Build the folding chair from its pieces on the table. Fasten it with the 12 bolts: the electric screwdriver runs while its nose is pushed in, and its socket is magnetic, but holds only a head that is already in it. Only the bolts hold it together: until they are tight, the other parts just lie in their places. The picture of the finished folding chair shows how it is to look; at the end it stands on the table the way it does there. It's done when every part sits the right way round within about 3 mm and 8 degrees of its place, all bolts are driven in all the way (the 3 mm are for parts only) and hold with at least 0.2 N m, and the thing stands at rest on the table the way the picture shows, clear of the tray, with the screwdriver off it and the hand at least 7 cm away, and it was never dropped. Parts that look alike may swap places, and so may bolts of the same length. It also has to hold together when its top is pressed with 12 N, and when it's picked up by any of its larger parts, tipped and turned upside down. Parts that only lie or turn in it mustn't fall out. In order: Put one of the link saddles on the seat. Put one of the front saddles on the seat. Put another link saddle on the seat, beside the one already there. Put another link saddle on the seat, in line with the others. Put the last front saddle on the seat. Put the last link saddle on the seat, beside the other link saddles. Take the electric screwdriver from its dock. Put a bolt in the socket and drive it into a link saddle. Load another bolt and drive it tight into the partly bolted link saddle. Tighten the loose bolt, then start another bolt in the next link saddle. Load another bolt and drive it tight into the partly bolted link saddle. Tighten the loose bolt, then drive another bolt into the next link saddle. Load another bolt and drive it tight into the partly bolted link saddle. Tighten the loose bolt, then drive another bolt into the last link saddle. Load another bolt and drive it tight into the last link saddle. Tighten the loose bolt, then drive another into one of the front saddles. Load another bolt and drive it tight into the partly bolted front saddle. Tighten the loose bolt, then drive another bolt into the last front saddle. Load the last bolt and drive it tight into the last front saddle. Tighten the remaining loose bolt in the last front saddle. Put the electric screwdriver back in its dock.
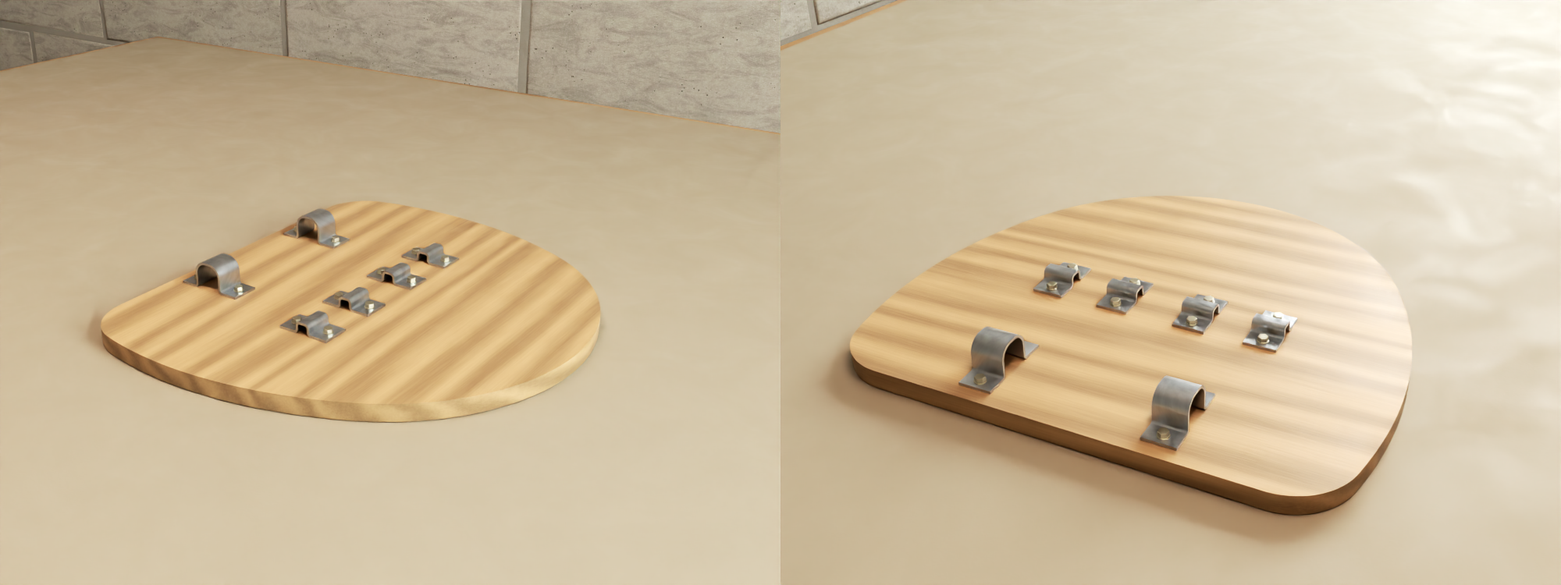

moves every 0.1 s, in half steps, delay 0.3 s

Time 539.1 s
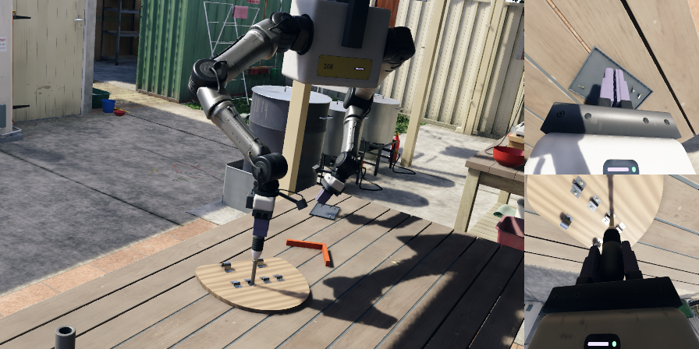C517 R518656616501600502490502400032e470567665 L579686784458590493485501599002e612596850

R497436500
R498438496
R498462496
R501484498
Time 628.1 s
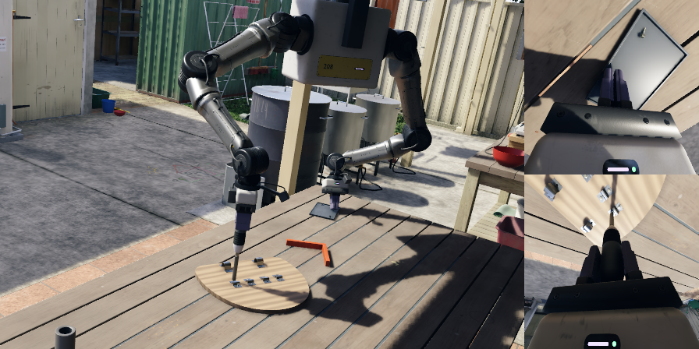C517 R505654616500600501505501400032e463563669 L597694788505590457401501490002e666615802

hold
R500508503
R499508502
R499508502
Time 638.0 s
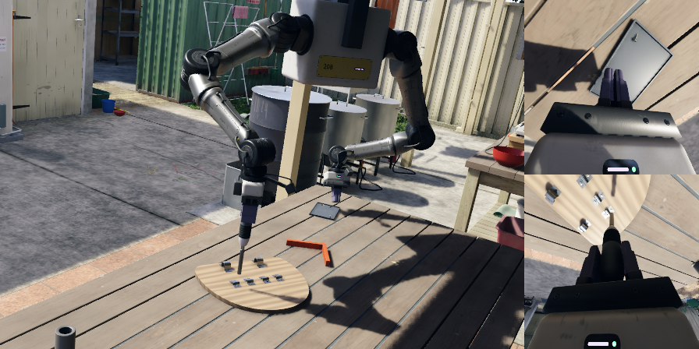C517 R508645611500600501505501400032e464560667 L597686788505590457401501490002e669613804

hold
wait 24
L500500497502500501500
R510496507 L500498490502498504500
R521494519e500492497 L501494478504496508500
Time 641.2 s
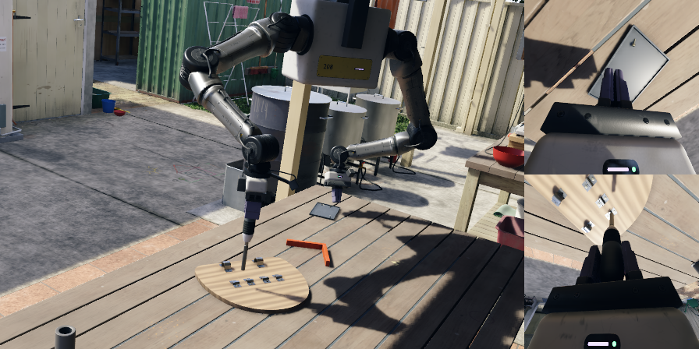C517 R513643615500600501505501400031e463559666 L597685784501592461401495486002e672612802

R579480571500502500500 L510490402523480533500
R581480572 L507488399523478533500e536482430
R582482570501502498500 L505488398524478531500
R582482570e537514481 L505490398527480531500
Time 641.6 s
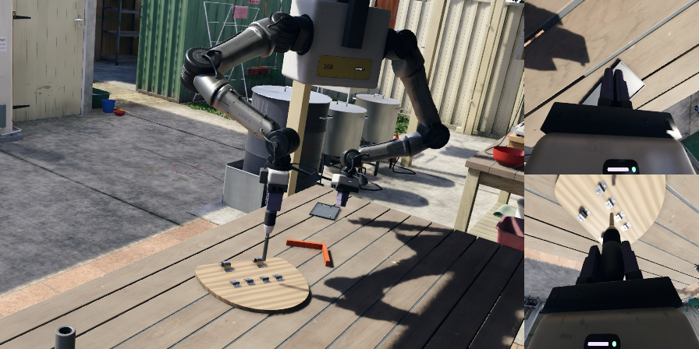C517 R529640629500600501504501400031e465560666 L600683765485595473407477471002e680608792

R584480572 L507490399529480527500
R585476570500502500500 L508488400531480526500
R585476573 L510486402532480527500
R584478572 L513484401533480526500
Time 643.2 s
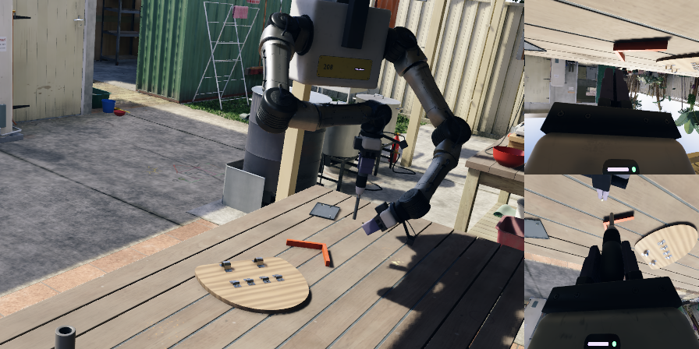C517 R599623689500600501498501400031e526580657 L609674685430565529458495409002e672596733

R515492514
R505496504
hold
hold
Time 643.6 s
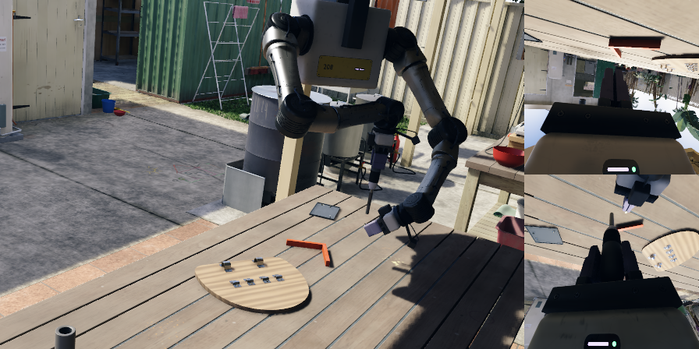C517 R607622696501600502497502400032e536582659 L610673683429563531459498409002e670596731

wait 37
R499498494
R497500488
R492500474500498500500
R490502464500496500500
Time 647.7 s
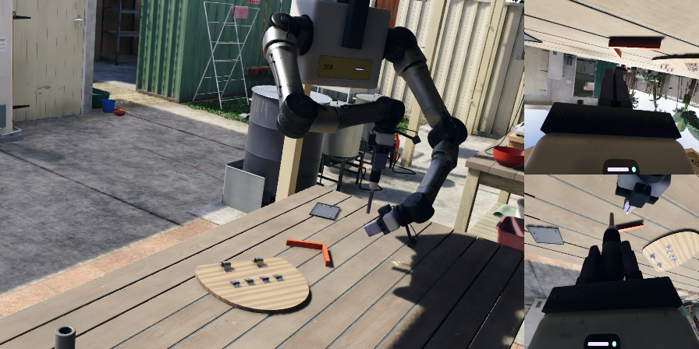C517 R607622696501600502498502400031e536582659 L609673683429563531459498409002e670596731

R490506460
R492510464500498500500
R495510474500498500500
R495512484e492492494
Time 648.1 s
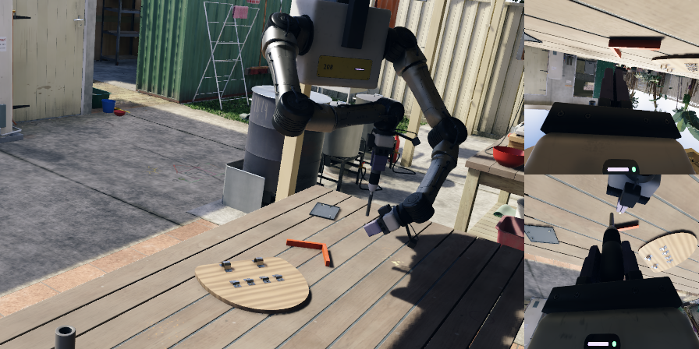C517 R605623689501600502499502400031e532580658 L609673683429563531459498409002e670596731

R498510493
R498504499
R500500500
hold
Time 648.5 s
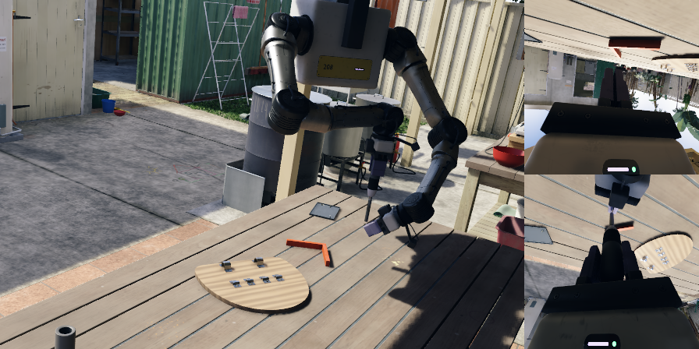C517 R604625685501600502500502400031e530579657 L609673683429563531459498409002e670596731

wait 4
R499500502
R497502500
R497502500
R497502500
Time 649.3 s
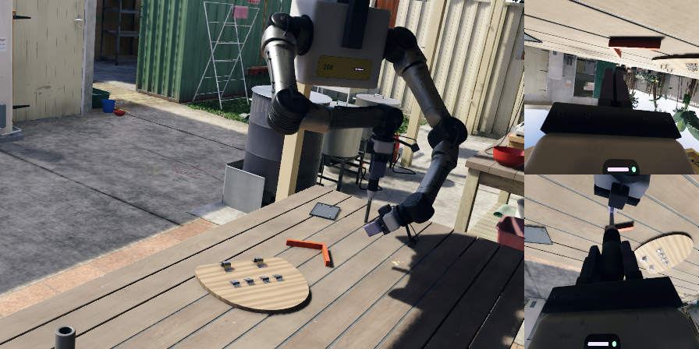C517 R604626685501600502500502400031e529579657 L609673683429563531459498409002e670596731

hold
R500502500
hold
hold
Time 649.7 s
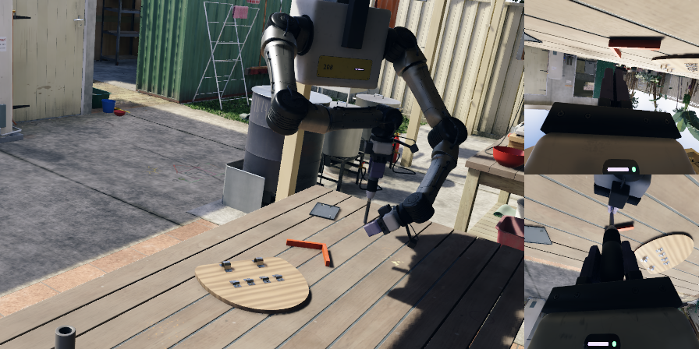C517 R604627685501600502500502400031e529580657 L609673683429563531459498409002e670596731

hold
R499500502500496500500
R499500502500476500500
R498500499500458500500
R500500497500488500500
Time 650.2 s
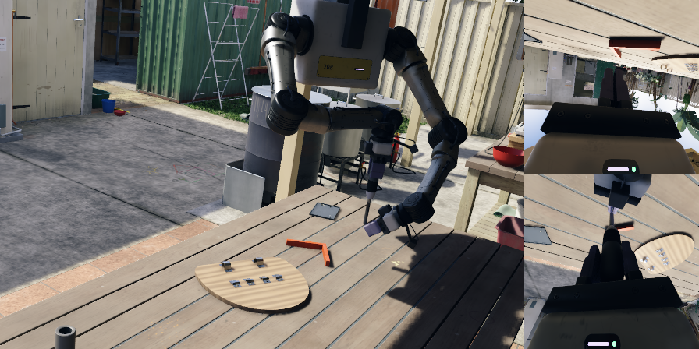C517 R604627685501600502501502400031e529580657 L609673683429563531459498409002e670596731

R501502498500532500500
R500502503500556500500
R500500500500556500500
R500500500500516500500
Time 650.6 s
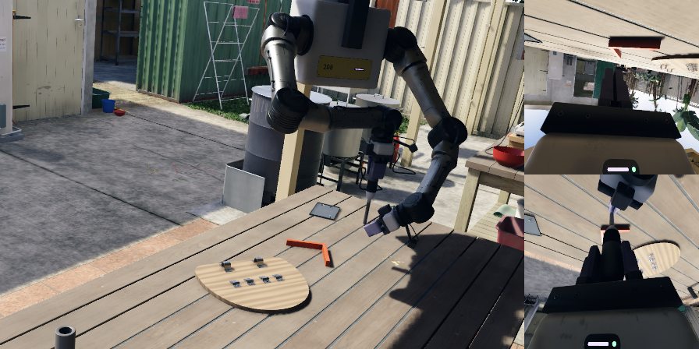C517 R603627685501600502506502400031e529580657 L609674683429563531459498409002e670596731

R498502499500472500500
R500502500500466500500
hold
hold
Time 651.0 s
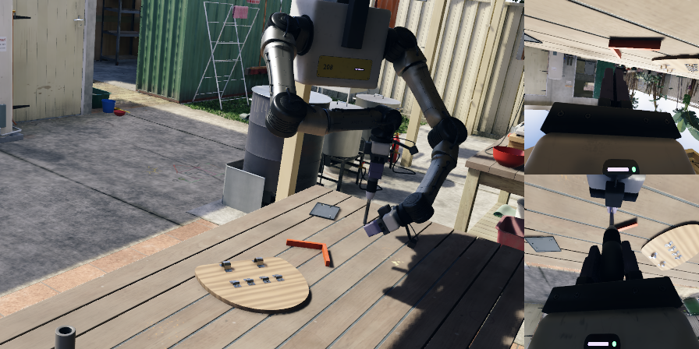C517 R603627685501600501494502400032e528581658 L609674683429563531459498409002e670596731

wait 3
R500496500
R500492500
R501490498
hold
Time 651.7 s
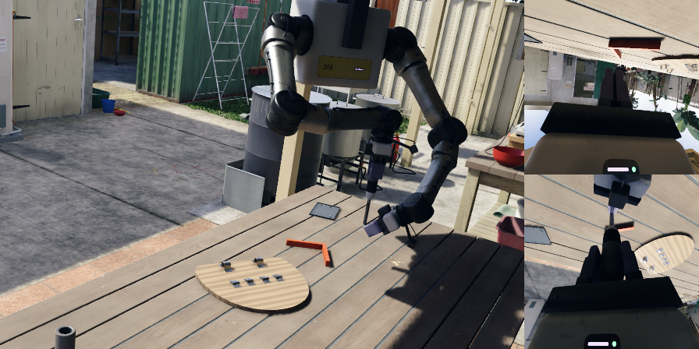C517 R603627685501600502500502400031e529580657 L609674683429563531459498409002e670596731

R500498500
R500502500
hold
R500500500
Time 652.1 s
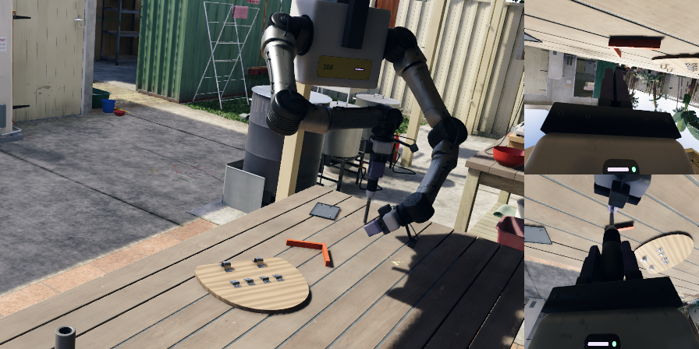C517 R604626685501600502500502400031e529580657 L609673683429563531459498409002e670596731

R500500500
hold
R501500498
hold
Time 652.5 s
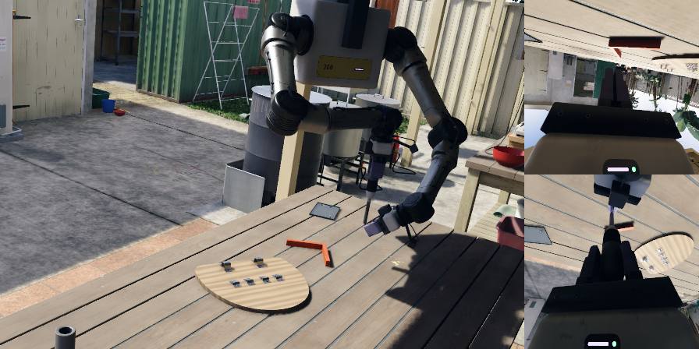C517 R603627685501600502500502400031e529580657 L609673683429563531459498409002e670596731

R500498500
R499498502500498500500
R499500502500480500500
R501500498500456500500
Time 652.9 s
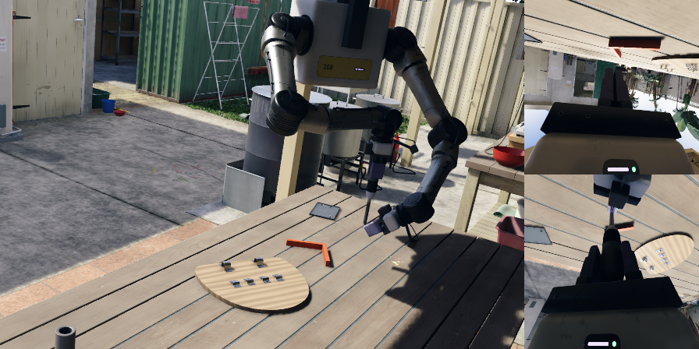C517 R604627685501600502500502400031e529580657 L609673683429563531459498409002e670596731

R501500498500478500500
R501500498500526500500
R500500500500556500500 L500498500
R500500500500564500500e496518512
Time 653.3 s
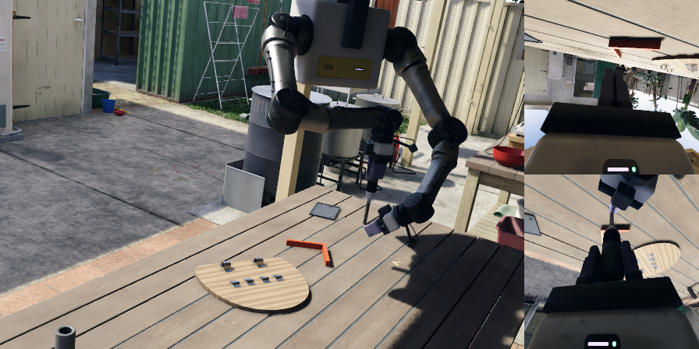C517 R604627685501600502518502402031e529579656 L610674683429563531459498409002e670596731

R500500500500528500500
R500502500500476500500
R500502500500462500500
R500500500500480500500
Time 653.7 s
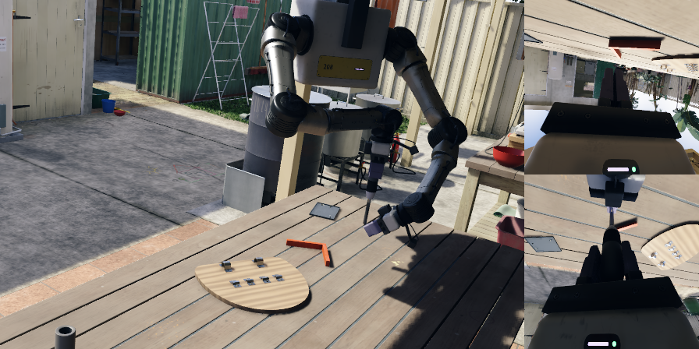C517 R604627686501600501483502401032e528582658 L610673683429563531459498409002e670596731

hold
hold
hold
hold
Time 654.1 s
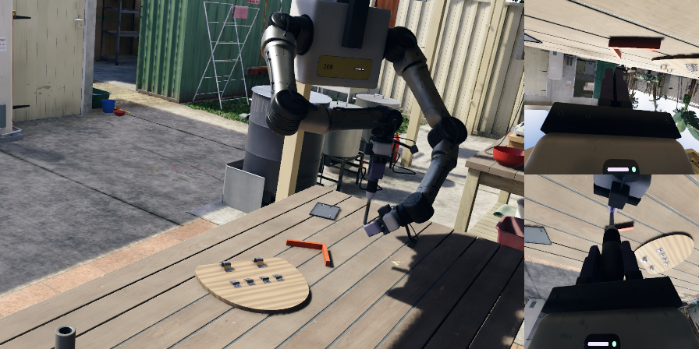C517 R604627685501600501500501400031e529580657 L609674683429563531459498409002e670596731

R500498500
R500494500
R501492498
R501494498
hold
R500500500
R500502500
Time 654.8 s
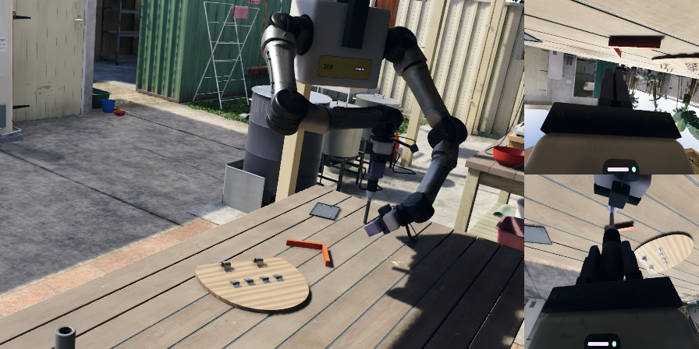C517 R604626685501600502500502400031e529580657 L609673683429563531459498409002e670596731

R500502500
hold
R501500498
R503500500
R502500501
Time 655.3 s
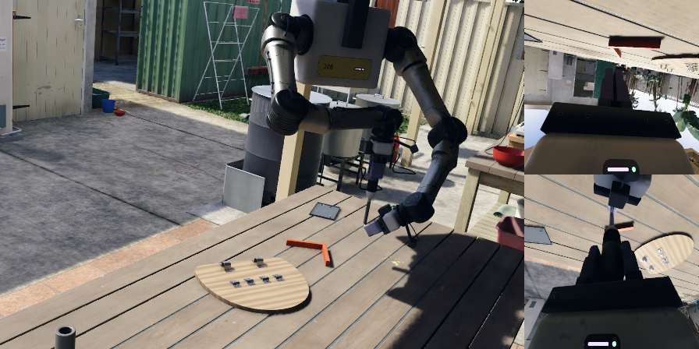C517 R604627685501600502500502400031e529580657 L610673683429563531459498409002e670596731

hold
R499498502
R497498500500486500500
R500500500500462500500
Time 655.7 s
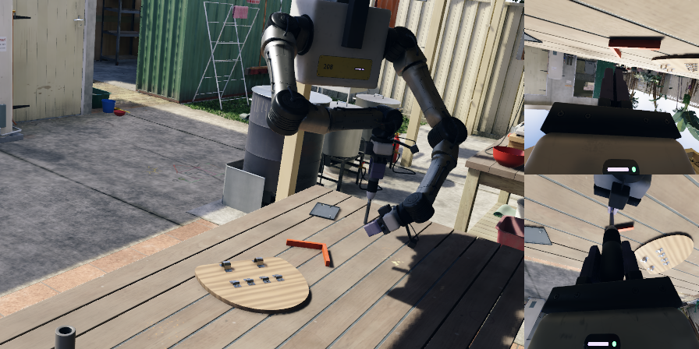C517 R604627685501600501500501400031e529580657 L610673683429563531459498409002e670596731

R500500500502466501500
R501498498502510501500 L501500498500500500490
R498498499502550501500 L500500500
R497498500502566501500
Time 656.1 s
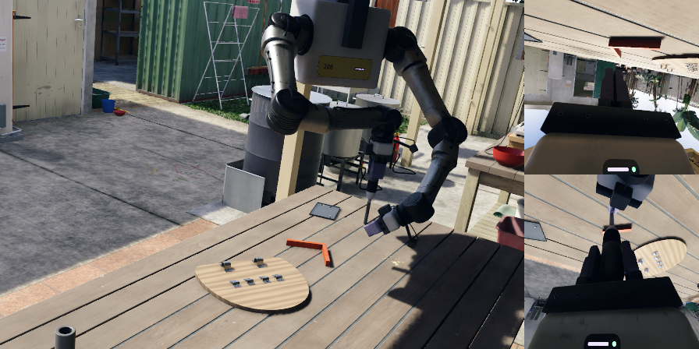C517 R604627685501600501517501401032e529579656 L609673683429563531459498409000e670596731

R499500502500542500500
R500500500500490500500
R501498498502462501500 L501500498500498500504
R501498498502474501500
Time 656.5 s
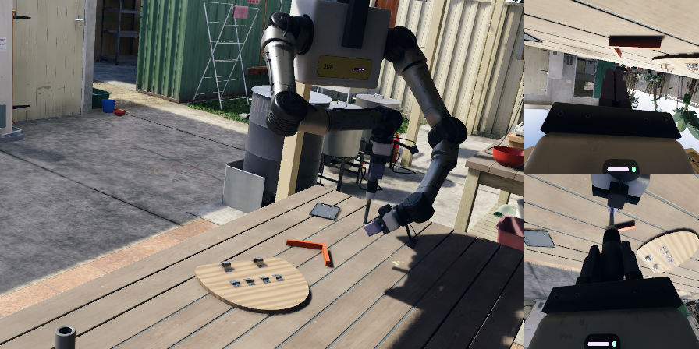C517 R603627686501600501484502401031e528582659 L609673683429563531459498409002e670596731

R500498500500492500500
hold
hold
R500498500
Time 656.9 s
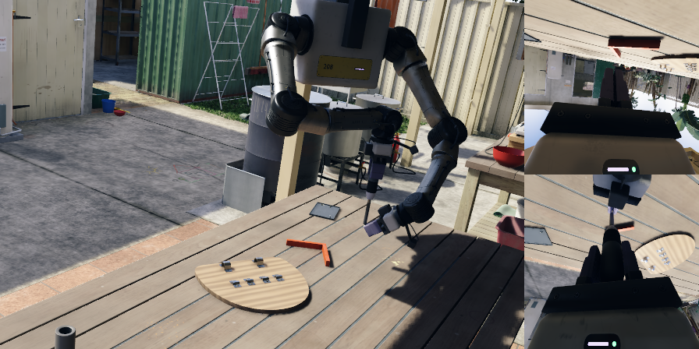C517 R604627685501600502500502400031e529581658 L609673683428563530459498409002e670596731

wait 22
L500500500500500500514
L500500500500500500510
hold
hold
L500500500500500500504
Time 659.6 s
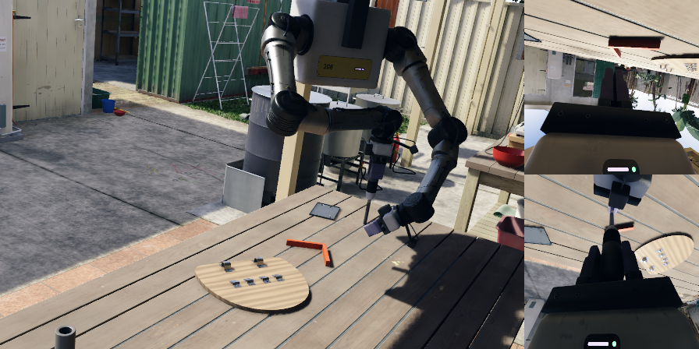C517 R604627685501600502501502400031e529581658 L609673683428563530459498409002e670596731

R500494500 L505502496
R498488499 L513502493
R492484494 L522504491501500498500
R481484488 L530506490501500496510
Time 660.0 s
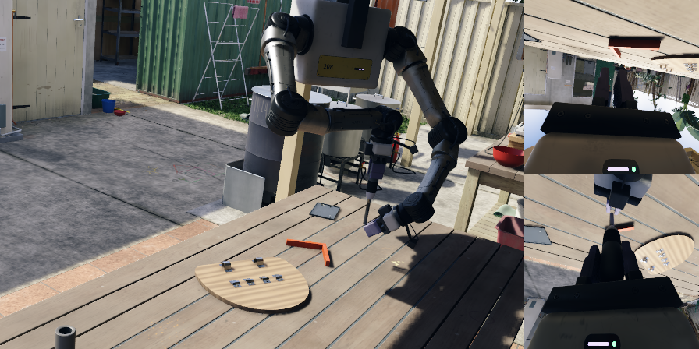C517 R604627685501600502501502400031e529581657 L609673683428563530459498409012e670596731

R463490479e460484487 L526510499504498488500
R445498470 L512512514509496479500e513486493
R426510461 L488516539513494470500
R413518456 L469520560516492459500
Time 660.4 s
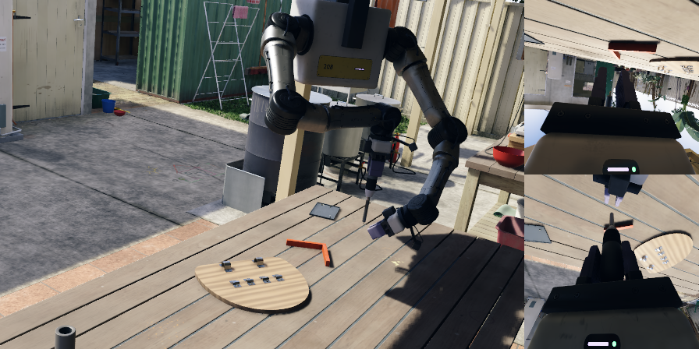C517 R601625684501600502501502400031e524578656 L615675681430564531460499409024e670595731

R407522454 L455520579519490452500
R407524454 L450518585518488451500e493482477
R406524451499500502500 L452516592515486451500
R406524451 L460514595512486451500
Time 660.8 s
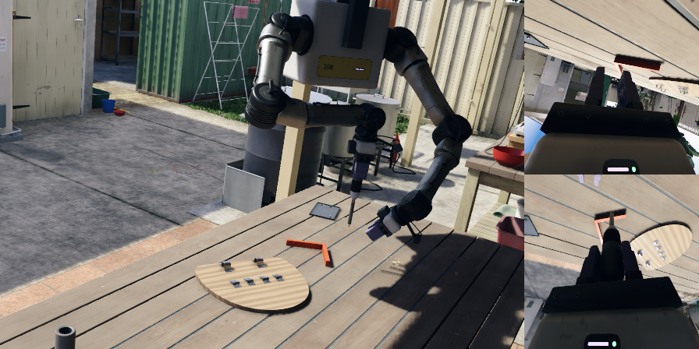C517 R584627675501600502501502400031e504576655 L612678691446577535466518408024e673592729

R406524451 L465514599509486452500
R406522451 L469516597508484453500
R406522451e422466523 L473514598506484456500e462518491
R408524452 L475512602503486457500
